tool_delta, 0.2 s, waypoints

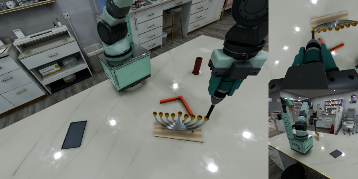R 220 288 264, 0 100 0, -98 0 21, 37. Camera 1330, -10 68 72, 99 15 0

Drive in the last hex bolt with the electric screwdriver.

R500500503500500500484
